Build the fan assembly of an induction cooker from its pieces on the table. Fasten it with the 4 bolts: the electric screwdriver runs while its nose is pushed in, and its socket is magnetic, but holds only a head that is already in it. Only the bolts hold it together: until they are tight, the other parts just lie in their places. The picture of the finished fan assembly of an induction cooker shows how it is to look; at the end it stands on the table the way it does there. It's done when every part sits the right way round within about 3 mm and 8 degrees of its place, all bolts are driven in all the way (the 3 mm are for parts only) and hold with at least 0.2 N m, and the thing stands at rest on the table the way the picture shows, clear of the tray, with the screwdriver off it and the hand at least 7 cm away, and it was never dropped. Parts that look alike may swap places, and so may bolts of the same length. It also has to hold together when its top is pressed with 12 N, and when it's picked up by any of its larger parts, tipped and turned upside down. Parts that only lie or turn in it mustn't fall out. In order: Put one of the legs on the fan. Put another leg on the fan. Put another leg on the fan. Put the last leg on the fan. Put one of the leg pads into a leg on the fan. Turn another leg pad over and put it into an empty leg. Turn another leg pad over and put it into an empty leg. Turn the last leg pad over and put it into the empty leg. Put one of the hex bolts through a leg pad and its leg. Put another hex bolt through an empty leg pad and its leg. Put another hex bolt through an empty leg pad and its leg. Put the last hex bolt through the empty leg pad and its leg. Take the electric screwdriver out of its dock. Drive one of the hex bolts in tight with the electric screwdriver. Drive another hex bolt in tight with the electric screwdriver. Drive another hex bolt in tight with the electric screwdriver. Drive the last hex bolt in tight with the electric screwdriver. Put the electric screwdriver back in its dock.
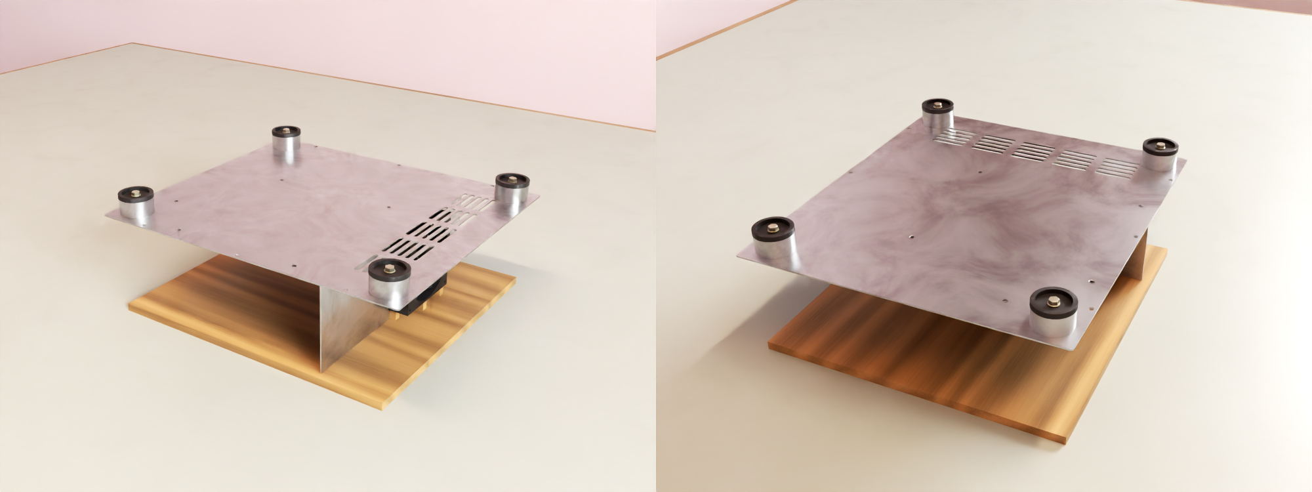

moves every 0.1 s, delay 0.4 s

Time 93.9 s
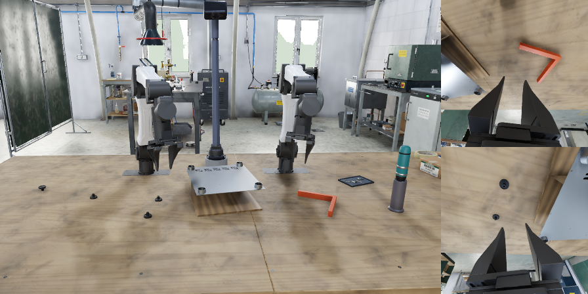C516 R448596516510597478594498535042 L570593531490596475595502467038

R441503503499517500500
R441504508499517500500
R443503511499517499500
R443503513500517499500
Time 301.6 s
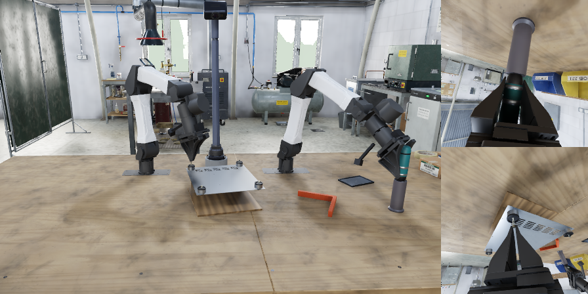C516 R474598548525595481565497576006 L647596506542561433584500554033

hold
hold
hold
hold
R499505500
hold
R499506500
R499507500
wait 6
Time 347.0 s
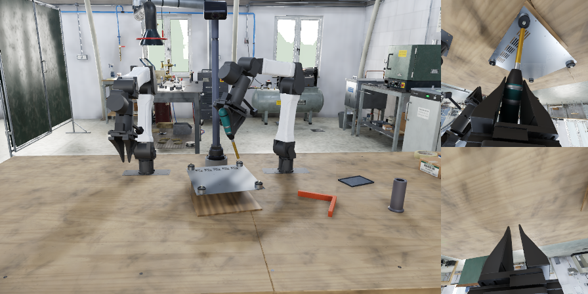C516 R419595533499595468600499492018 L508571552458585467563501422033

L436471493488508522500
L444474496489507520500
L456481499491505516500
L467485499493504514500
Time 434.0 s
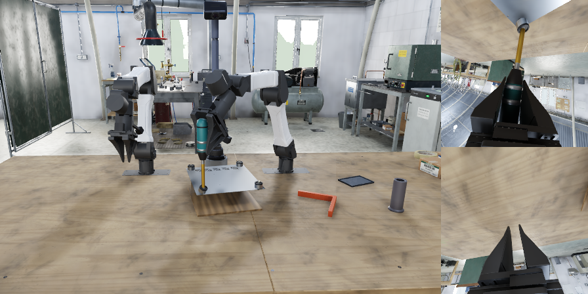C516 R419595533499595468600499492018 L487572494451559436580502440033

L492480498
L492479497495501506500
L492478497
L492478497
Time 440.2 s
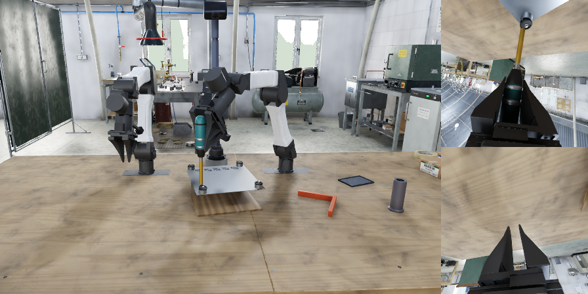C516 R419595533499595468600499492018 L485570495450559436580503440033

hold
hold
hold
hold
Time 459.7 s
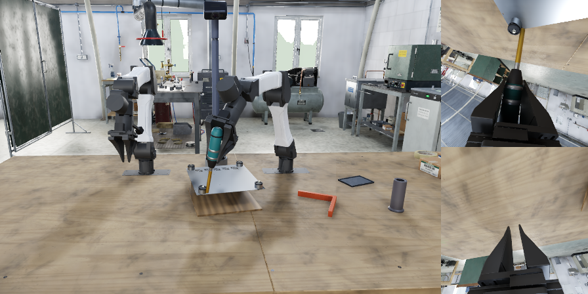C516 R419595533499595468600499492018 L494576489457562435590522461033

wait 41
L494475493493500507500
hold
hold
L493474494
hold
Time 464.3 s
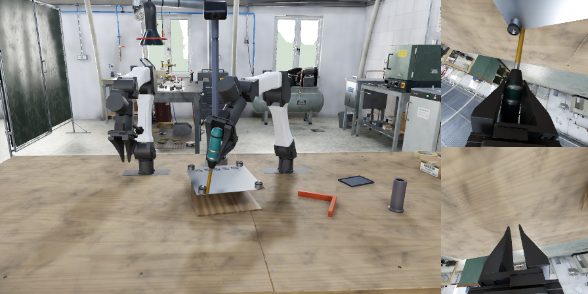C516 R419595533499595468600499492018 L494576489457562435590522462033

L494475494
hold
hold
L493474494493500507500
L493473494
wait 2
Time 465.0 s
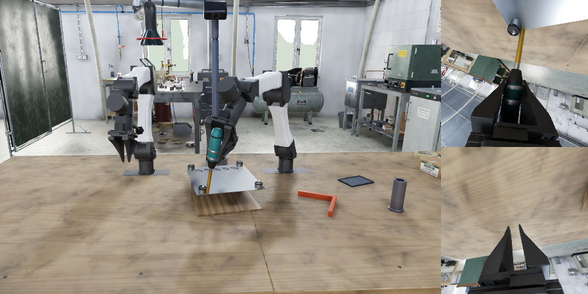C516 R419595533499595468600499492018 L494577489457562435590522462033

hold
hold
hold
hold
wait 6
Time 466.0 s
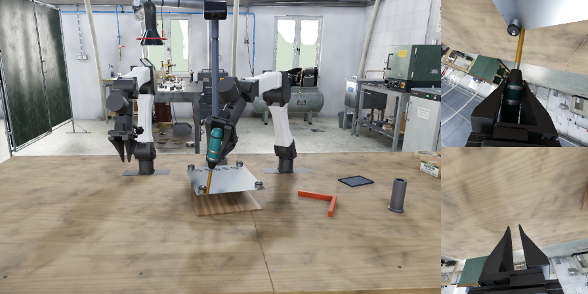C516 R419595533499595468600499492018 L494577489457562435590522462033

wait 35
L493472494
L493471494
L494470494
hold
L492469494
hold
L493468493
hold
L494468493
hold
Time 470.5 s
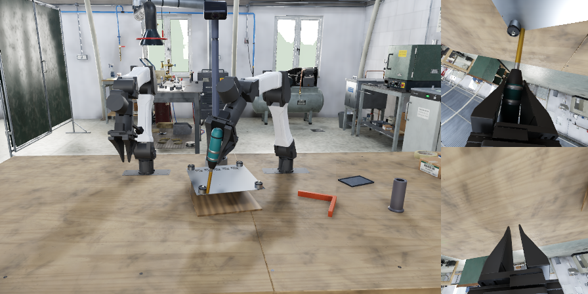C516 R419595533499595468600499492018 L494577489457563435590522462033

hold
hold
hold
hold
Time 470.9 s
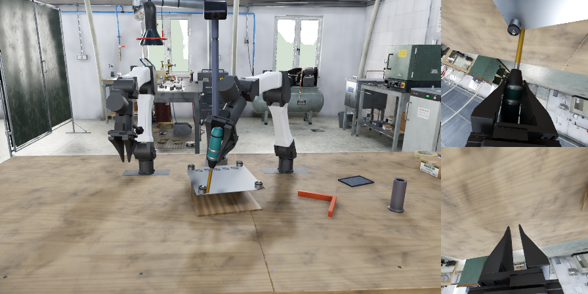C516 R419595533499595468600499492018 L495576489457563435590522462033

hold
hold
hold
hold
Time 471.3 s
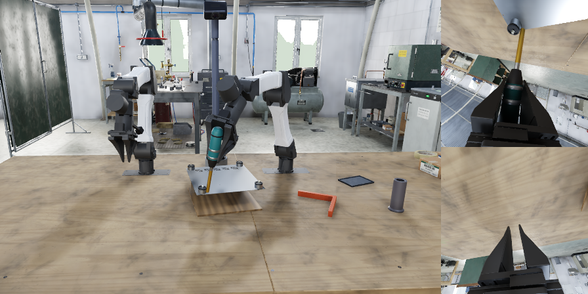C516 R419595533499595468600499492018 L495576489457563435590522462033

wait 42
L492470494
L492470494493501507500
hold
L492471494493501507500
hold
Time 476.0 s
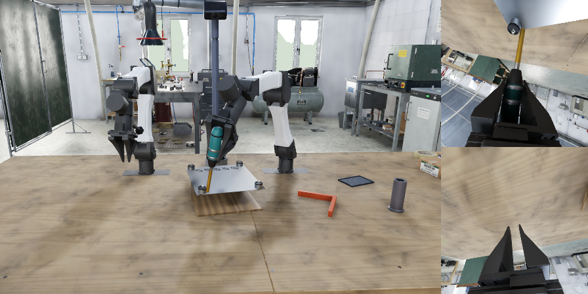C516 R419595533499595468600499492018 L494576489457563435590522462033

L492473493
hold
hold
hold
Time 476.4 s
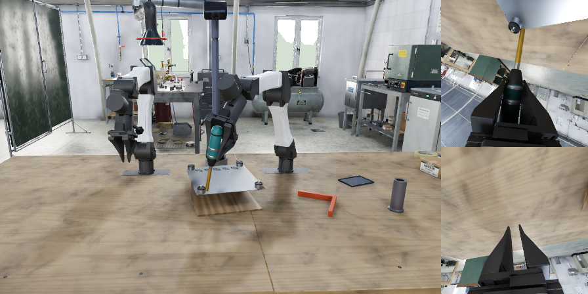C516 R419595533499595468600499492018 L494575490456563436589523461033

hold
hold
hold
hold
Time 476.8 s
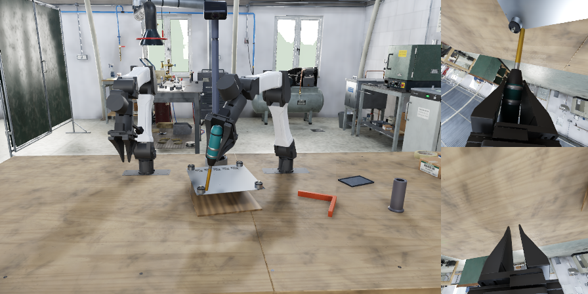C516 R419595533499595468600499492018 L494575490456562436589523461033

hold
hold
hold
hold
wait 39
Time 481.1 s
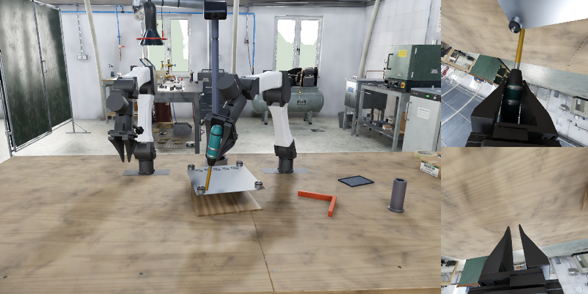C516 R419595533499595468600499492018 L494575490456562436589523461033

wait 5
L495471491490502504500
L496468490488504502500
L496467491487504502500
L496466491488504502500
L495465492489504502500
L490464494489505502500
L488465493488505501500
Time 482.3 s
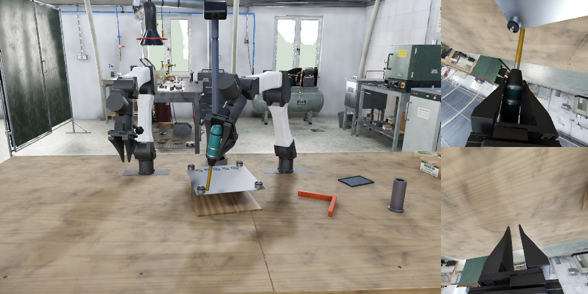C516 R419595533499595468600499492018 L494574489456562435589520458033

L485467496489506501500
L482470499490507501500
L481473501490507500500
L481475501490507500500
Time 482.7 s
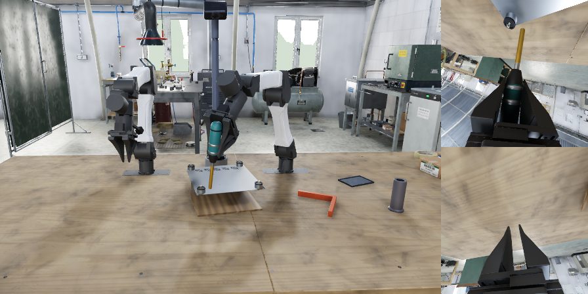C516 R419595533499595468600499492018 L495572489455561435587515454033

L480476501490507501500
L481476500491505503500
L483477499493503504500
L486477497
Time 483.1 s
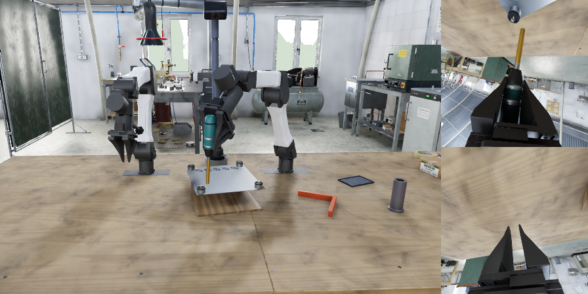C516 R419595533499595468600499492018 L490568491453561436583507445033

L489478495
L491480495
L492483494494500505500
L492485494
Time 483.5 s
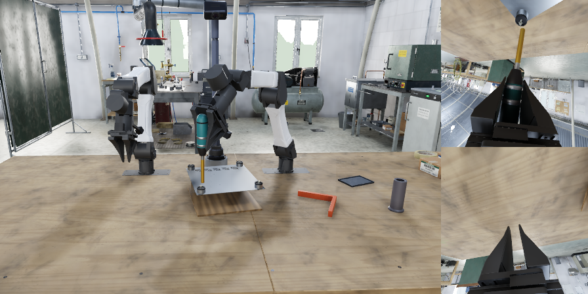C516 R419595533499595468600499492018 L486568494451561438580504440033

hold
hold
hold
hold
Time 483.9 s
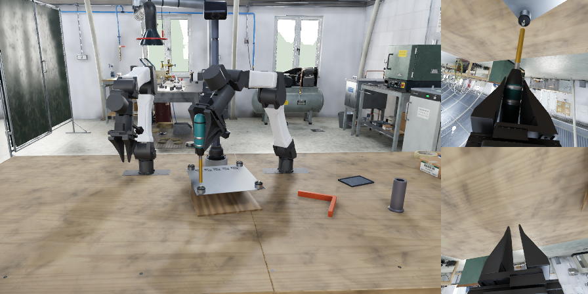C516 R419595533499595468600499492018 L485568494450561439580504440033

hold
L493481493
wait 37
L494479494
L495475494493499506500
L496472495492499507500
L496473495
L496473496491500507500
L496471496491500508500
L496469496
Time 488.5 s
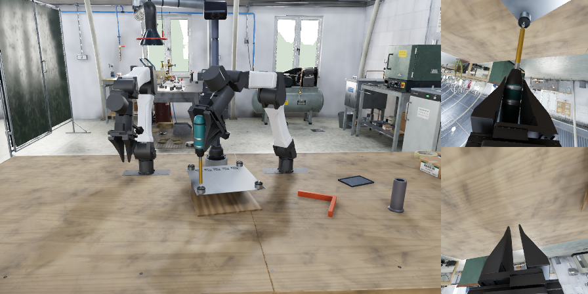C516 R419595533499595468600499492018 L485569494451562439580504440033

L495469497491500508500
hold
L497470495491500508500
L497470496
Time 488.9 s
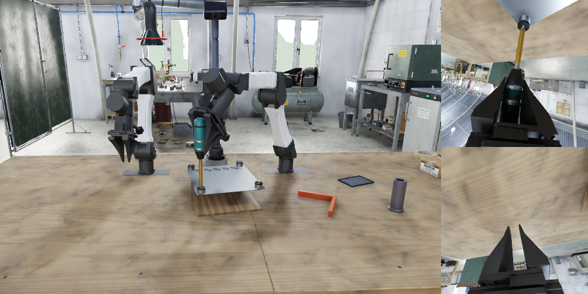C516 R419595533499595468600499492018 L485571494451561438580505440033

L497472498491501506500
L498473497491501505500
hold
hold
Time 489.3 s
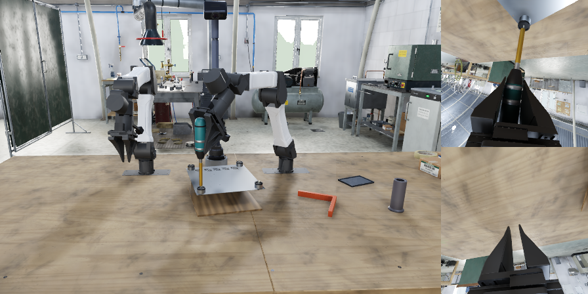C516 R419595533499595468600499492018 L486571494450560438580505440033

hold
hold
hold
hold
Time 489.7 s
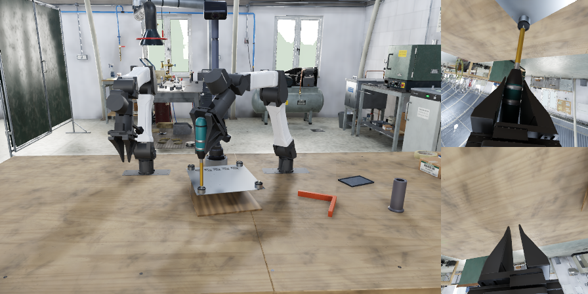C516 R419595533499595468600499492018 L486571495450560437580504440033

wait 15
L496468495
L495465494491500506500
L496462493
L496463491490501506500
L494469492
L494476493
L495478493
L494480494
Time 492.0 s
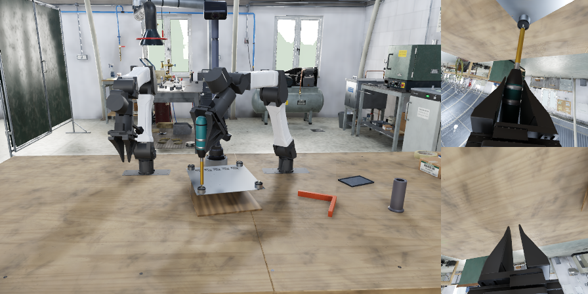C516 R419595533499595468600499492018 L486569495450560437580503440033

L496478493493500505500
L495476493
hold
L495476492
